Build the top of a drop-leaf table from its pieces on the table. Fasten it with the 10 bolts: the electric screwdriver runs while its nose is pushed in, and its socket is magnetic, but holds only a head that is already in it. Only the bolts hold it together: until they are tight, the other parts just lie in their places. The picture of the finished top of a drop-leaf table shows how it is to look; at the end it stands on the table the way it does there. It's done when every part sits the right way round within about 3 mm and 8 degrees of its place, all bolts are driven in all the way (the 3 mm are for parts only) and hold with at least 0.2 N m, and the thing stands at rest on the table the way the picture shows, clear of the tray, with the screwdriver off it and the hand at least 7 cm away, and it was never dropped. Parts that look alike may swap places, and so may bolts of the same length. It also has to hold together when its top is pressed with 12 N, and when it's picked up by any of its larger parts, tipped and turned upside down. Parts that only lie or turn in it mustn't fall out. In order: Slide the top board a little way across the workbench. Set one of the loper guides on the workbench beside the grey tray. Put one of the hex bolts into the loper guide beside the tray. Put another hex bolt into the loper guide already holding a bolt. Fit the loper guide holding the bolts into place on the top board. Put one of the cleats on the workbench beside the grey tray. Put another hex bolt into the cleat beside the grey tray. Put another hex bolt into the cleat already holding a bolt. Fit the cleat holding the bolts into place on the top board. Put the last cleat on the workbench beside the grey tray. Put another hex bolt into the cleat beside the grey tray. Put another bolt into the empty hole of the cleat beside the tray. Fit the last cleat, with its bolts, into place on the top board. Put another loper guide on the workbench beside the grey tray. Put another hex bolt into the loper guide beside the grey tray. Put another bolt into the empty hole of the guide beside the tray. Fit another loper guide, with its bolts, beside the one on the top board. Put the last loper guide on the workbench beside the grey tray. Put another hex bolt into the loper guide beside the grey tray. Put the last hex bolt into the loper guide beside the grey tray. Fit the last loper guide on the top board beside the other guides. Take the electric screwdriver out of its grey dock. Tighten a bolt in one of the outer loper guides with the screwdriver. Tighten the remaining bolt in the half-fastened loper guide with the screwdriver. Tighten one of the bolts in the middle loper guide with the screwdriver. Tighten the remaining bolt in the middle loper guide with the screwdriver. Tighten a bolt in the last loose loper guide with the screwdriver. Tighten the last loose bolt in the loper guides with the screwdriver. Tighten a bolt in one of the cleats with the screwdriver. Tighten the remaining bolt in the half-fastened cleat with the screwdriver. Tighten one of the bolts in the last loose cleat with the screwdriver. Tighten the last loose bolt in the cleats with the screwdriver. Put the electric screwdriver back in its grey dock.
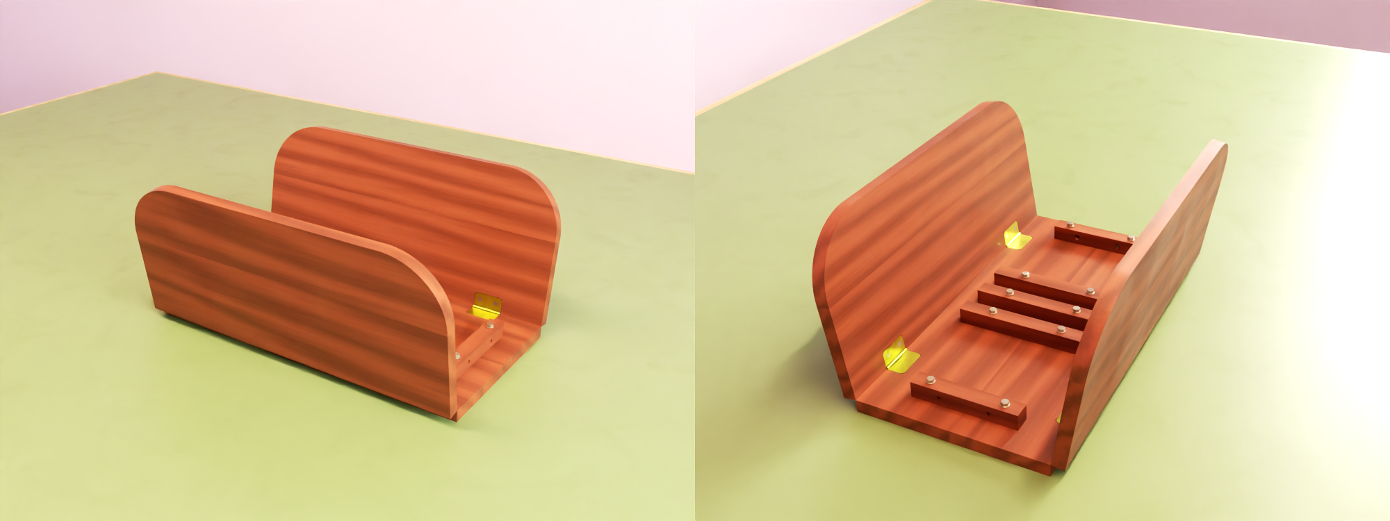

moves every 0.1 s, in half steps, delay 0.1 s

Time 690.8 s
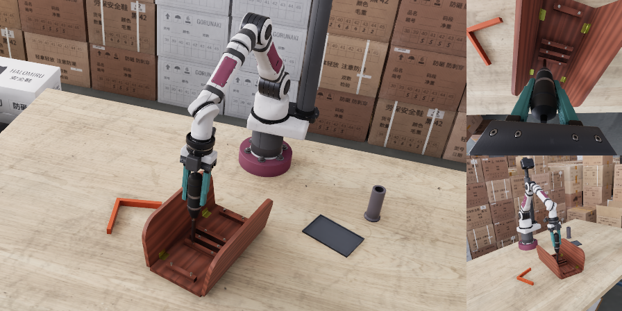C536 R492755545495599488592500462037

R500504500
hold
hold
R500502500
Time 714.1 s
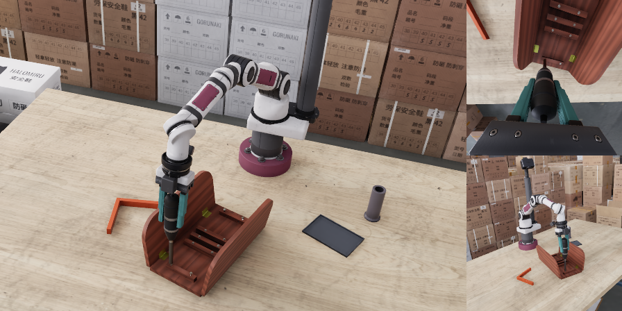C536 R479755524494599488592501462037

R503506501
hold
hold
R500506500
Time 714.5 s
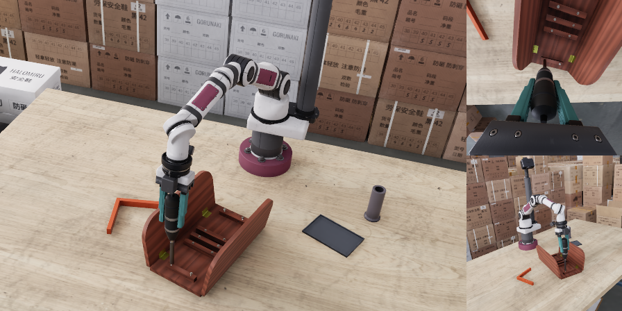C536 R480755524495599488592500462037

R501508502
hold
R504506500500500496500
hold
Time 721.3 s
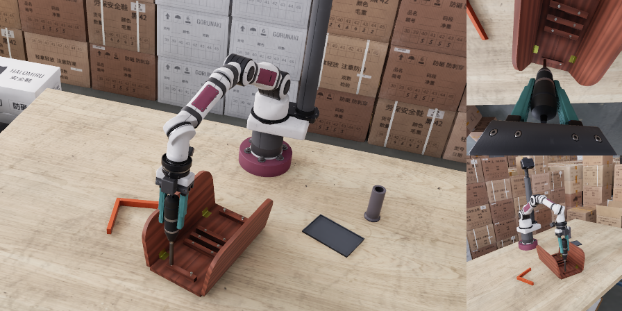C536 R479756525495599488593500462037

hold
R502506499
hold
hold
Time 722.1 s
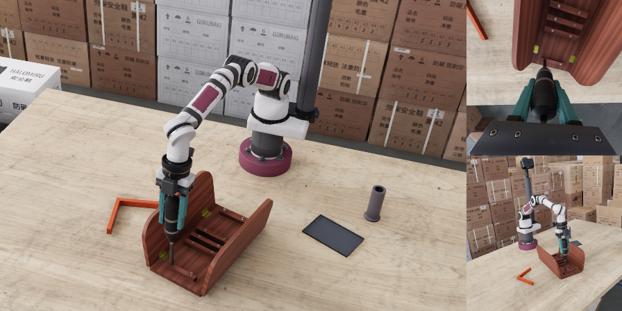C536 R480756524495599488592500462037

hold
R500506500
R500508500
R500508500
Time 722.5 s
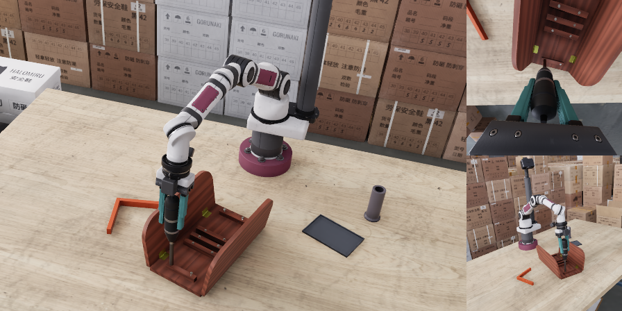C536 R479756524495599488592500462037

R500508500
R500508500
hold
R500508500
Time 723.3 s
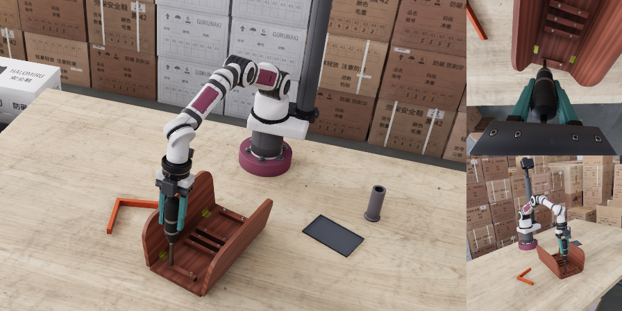C536 R479757524495599488593500462037

hold
hold
R500508500
hold
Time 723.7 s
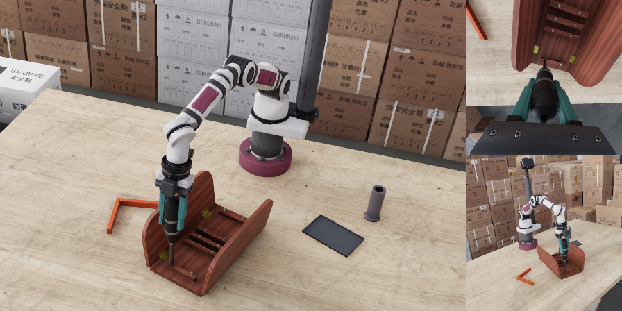C536 R479757524495599488593500462037

hold
R500508500
hold
R500508500
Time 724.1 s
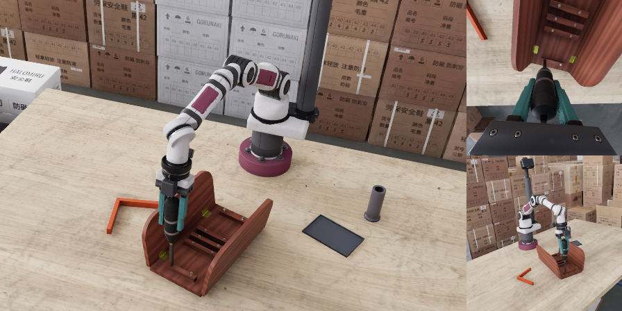C536 R479757524495599488593500462037

hold
R500510500
hold
hold
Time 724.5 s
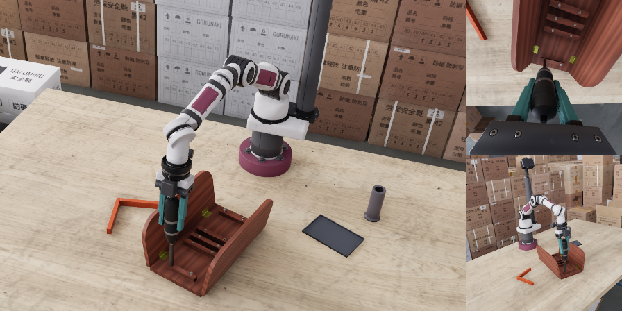C536 R479758524495599488593500462037

hold
hold
hold
hold
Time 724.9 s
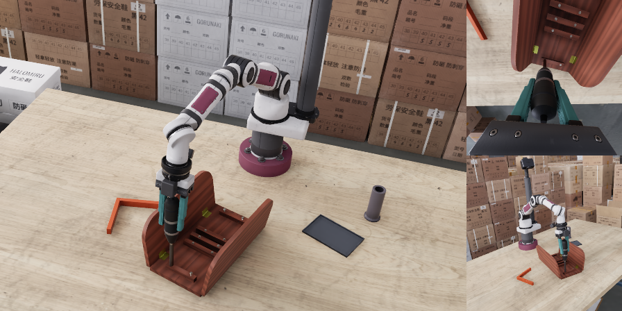C536 R479758525495599488593500462037

hold
hold
hold
hold
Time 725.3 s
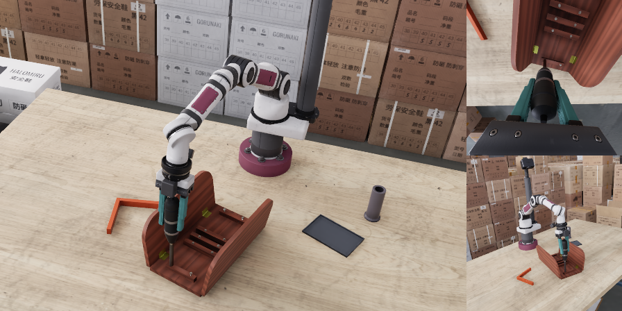C536 R479758525495599488593500462037

hold
hold
hold
hold
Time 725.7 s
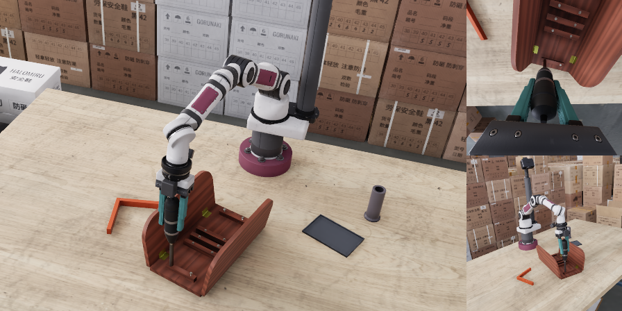C536 R479758525495599488593500462037

hold
hold
hold
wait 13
R500490500
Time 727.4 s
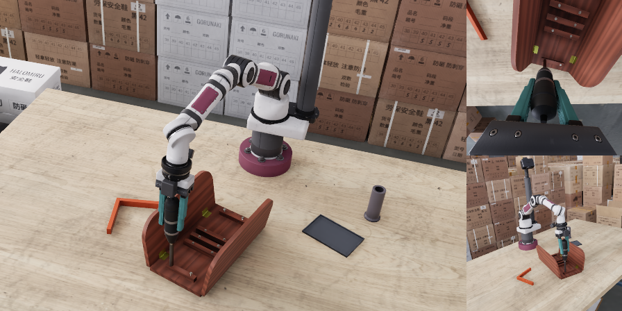C536 R479758525495599488593500462037

R503466501
R503464501
R500472500
R500488500
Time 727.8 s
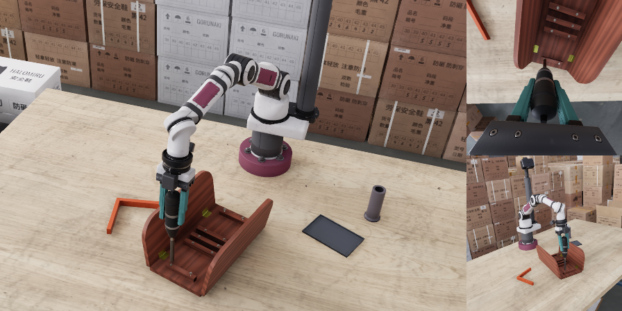C536 R480752525495599488593500462037

hold
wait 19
R502496499
R510496493
R522494486
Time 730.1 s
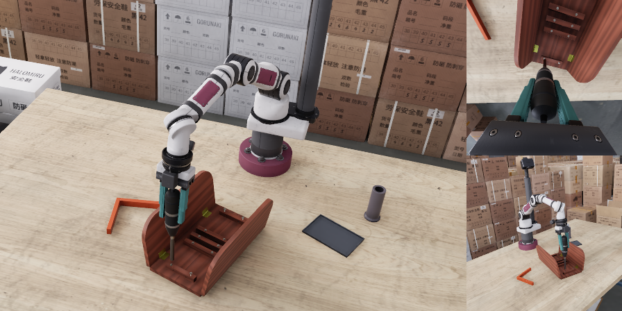C536 R480752525495599488592500462037

R533496482
R539498479
R540500476
R534502479
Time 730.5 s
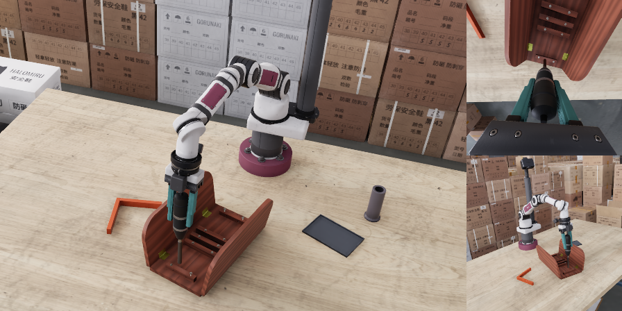C536 R486751521495599488592500462037

R528504485
R518504491
R510504493
hold
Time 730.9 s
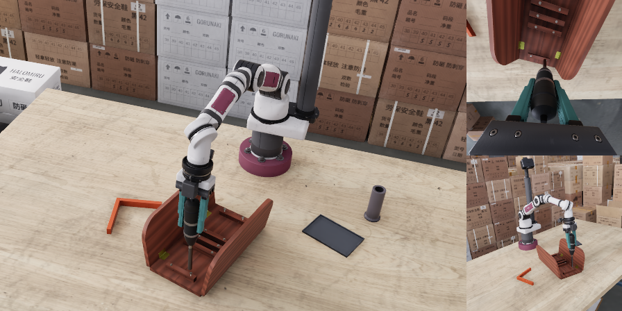C536 R492752518495599488592500462037

R500500500
hold
R500500500
hold
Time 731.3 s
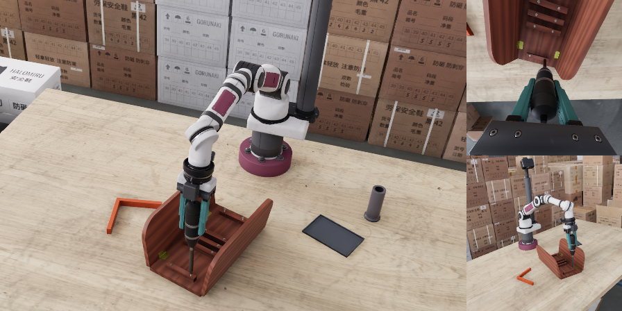C536 R492753517495599488593500462037

hold
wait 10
R501502502
R501504502
R500506500
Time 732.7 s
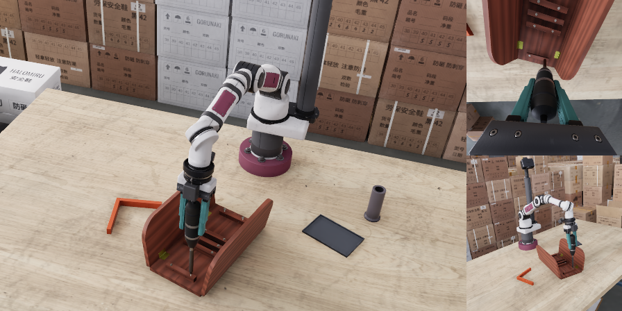C536 R492754517495599488592500462037

R500506500
R498508501
hold
R500504500
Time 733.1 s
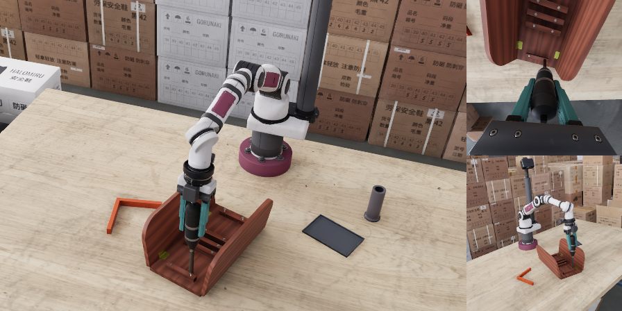C536 R492755517495599488592500462037

R501504497
R500504496501500502500
R498506496
hold
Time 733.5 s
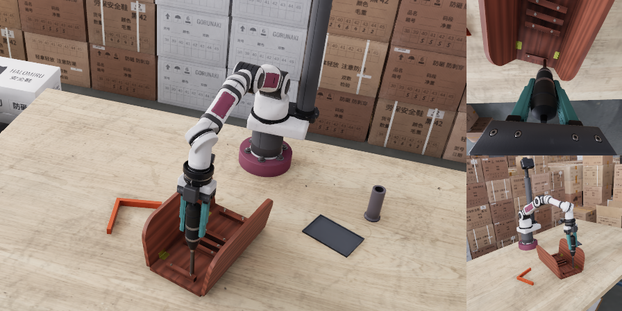C536 R492755517496599488592499462037

hold
hold
R500506500
hold
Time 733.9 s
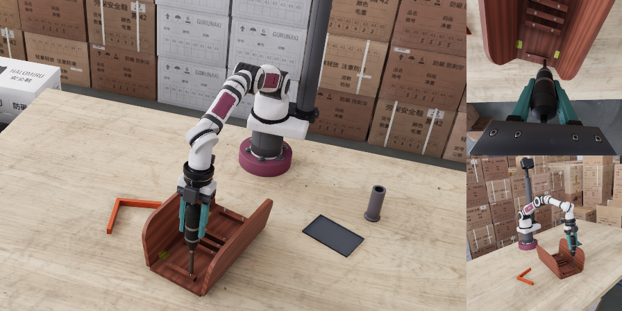C536 R492755517495599488592500462037

hold
hold
R500506500
hold
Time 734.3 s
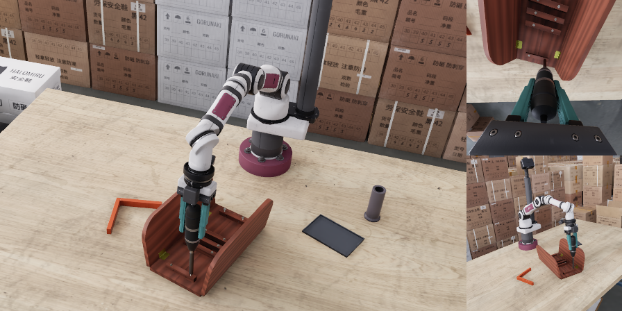C536 R492755517495599488592500462037

hold
hold
hold
hold
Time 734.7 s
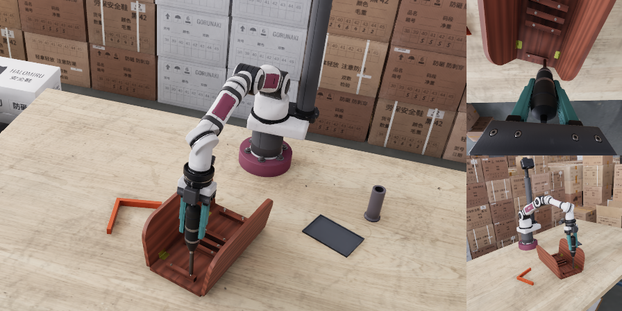C536 R492756517495599488592500462037

hold
hold
hold
hold
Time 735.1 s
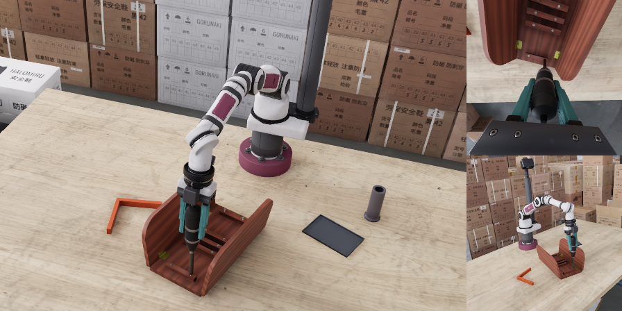C536 R492756517495599488592500462037

R501506502
hold
R500504500
hold
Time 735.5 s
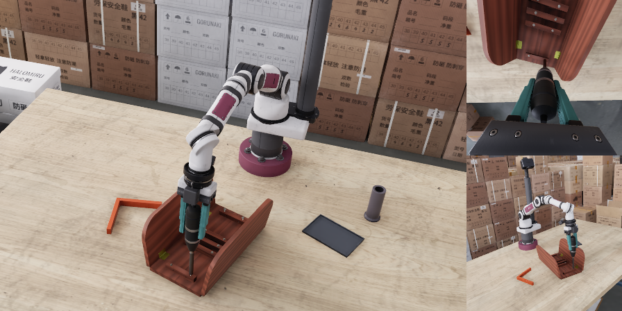C536 R492756517495599488592500462037

hold
hold
hold
hold
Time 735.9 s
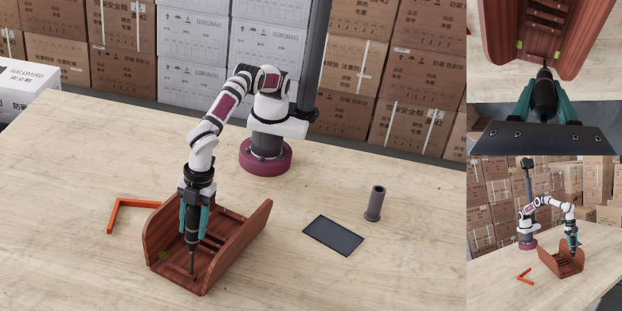C536 R492756517495599488592500462037

hold
hold
hold
hold
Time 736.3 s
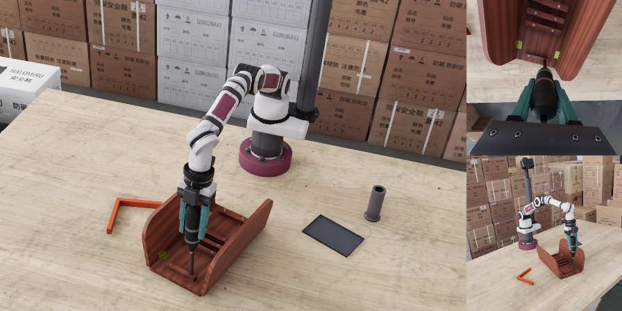C536 R492756517495599488592500462037

hold
hold
hold
hold
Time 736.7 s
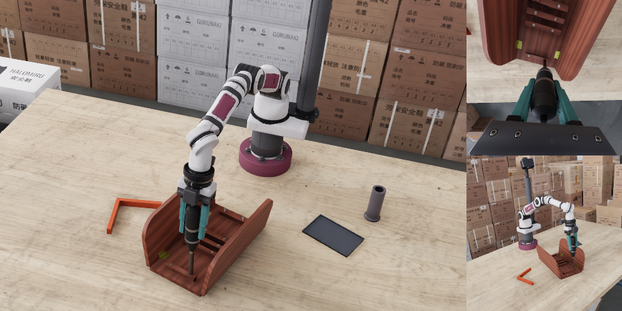C536 R492756517495599488592500462037

hold
hold
hold
hold
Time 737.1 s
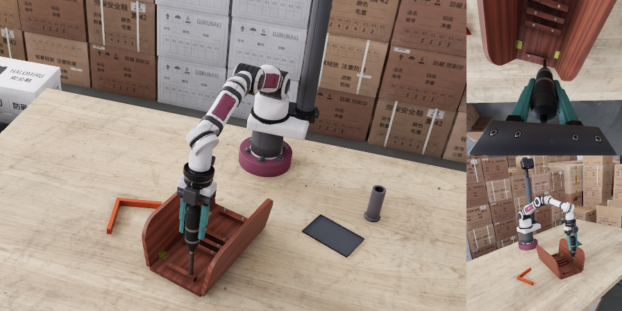C536 R492756517495599488592500462037

hold
hold
hold
hold
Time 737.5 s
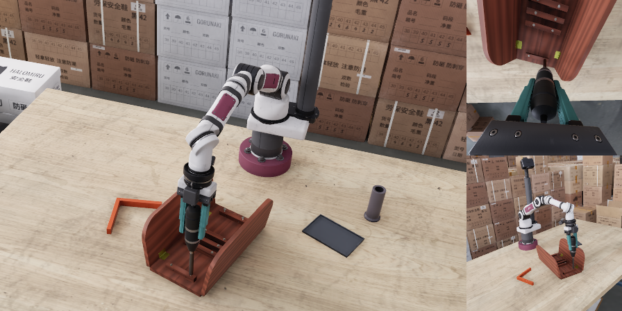C536 R492756517495599488592500462037

hold
hold
hold
R500502500
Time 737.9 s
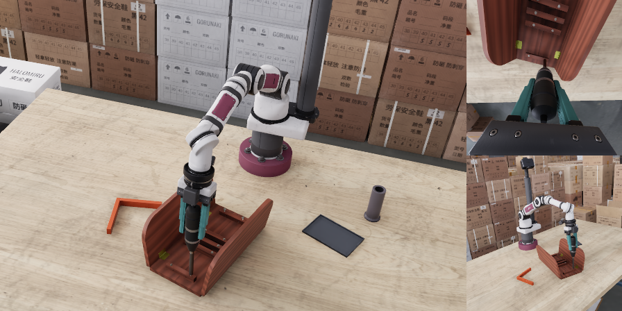C536 R492756517495599488592500462037

hold
hold
R501504497
R502502499
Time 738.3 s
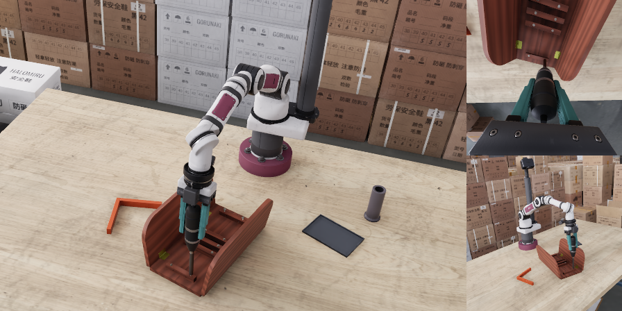C536 R492756517495599488592500462037

hold
R503502501
hold
R502502504
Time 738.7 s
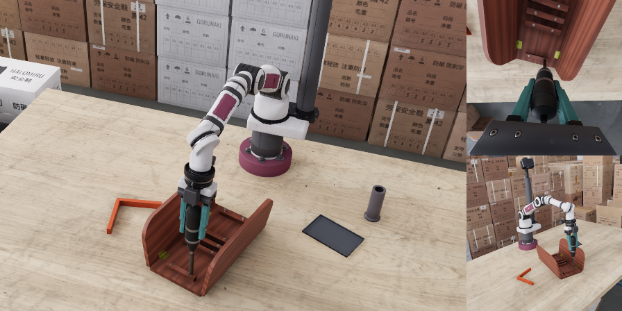C536 R493756516494599489592501462037

R500502504
R497504504
R498504501
R497502499
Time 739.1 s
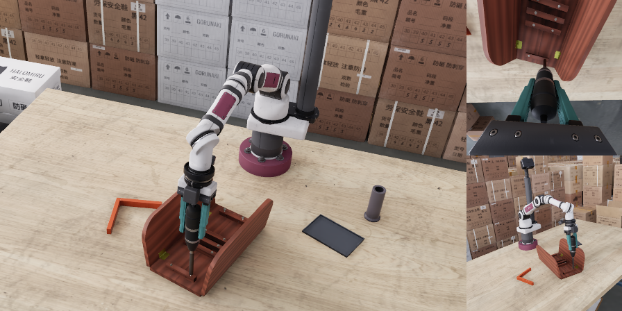C536 R492756517495599488592500462037

R499502498
R499504498
R501504497
R502502499
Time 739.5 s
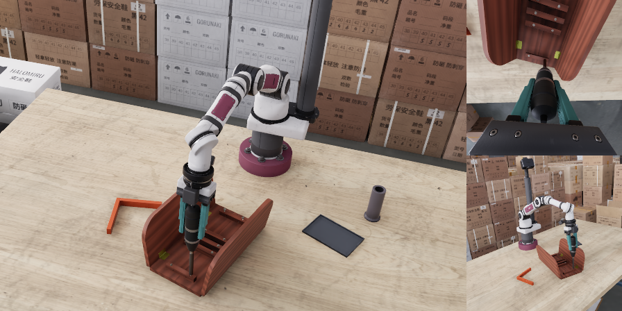C536 R492756516495599489592500462037

R504504500
hold
R503502501
R499502503
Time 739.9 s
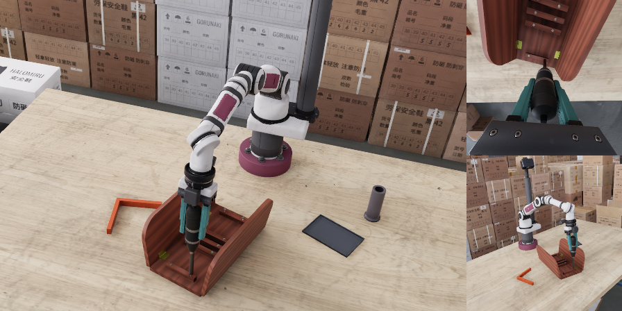C536 R493756516494599489592501462037

hold
R499504503
R498504501
R498506501
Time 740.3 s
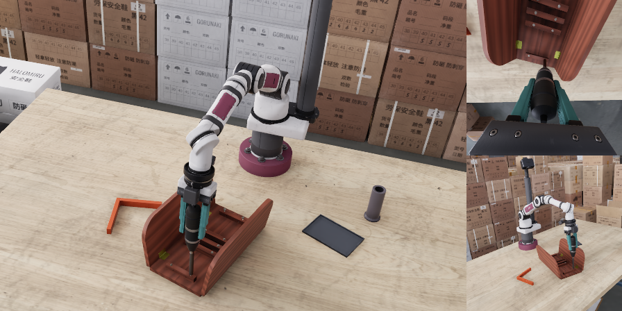C536 R492756517495599488592500462037

R497506499
R500504500
R502504499
hold
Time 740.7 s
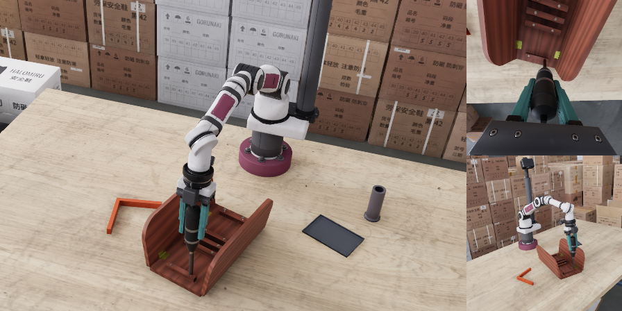C536 R492756517495599488592500462037

hold
hold
hold
hold
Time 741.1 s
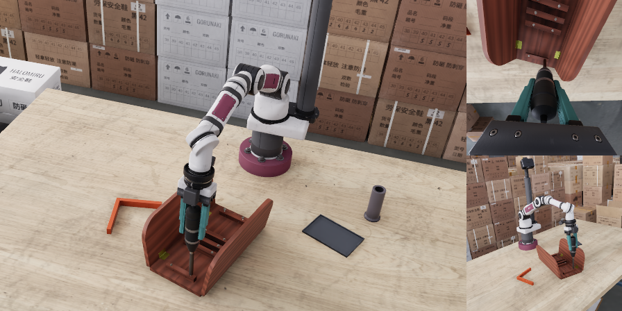C536 R492756516495599489592500462037

hold
hold
hold
R500504500
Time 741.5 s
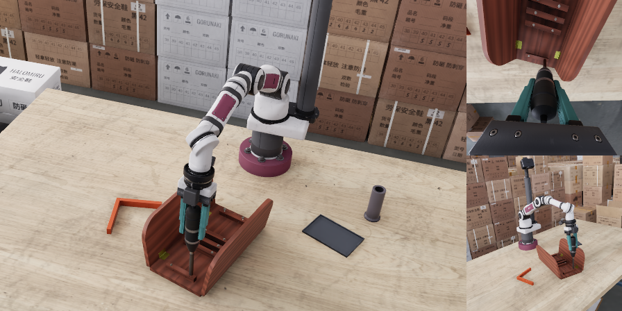C536 R492756516495599489592500462037

hold
R499504498
R500504496
R503504496
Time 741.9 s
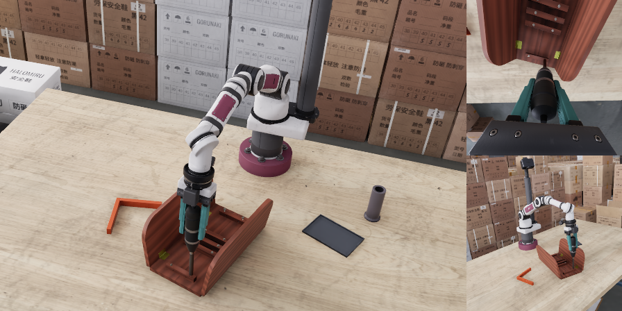C536 R492756516495599489592500462037

R506504499
R505504502
R503504505
R501504506
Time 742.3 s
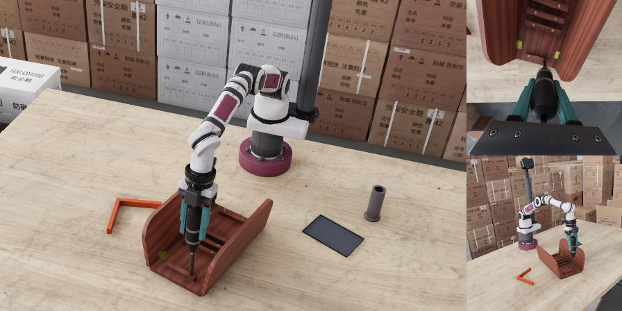C536 R493756516494599489593501462037

R498504505
R496504505
R494506501
R495506498
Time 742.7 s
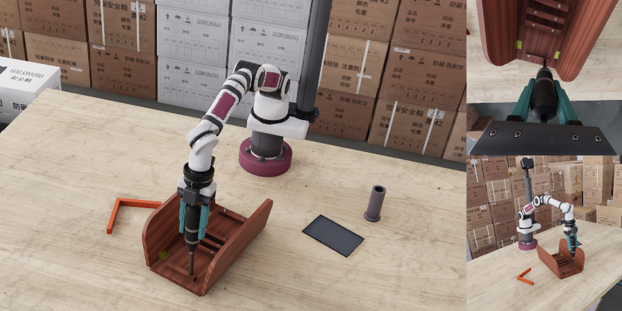C536 R492756517495599487593500462037

R498506496
R502504495
R503504494
R505504497
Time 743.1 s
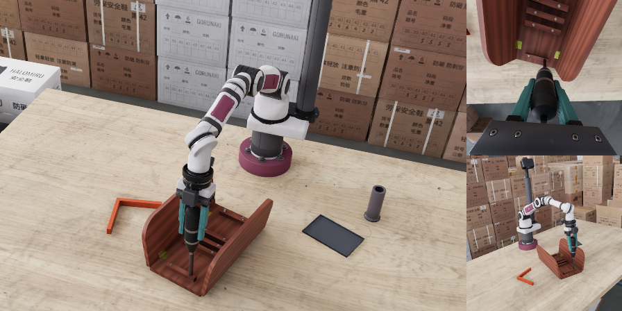C536 R492757516495599489592500462037

R506504499
R505504502
R503504505
R501504506
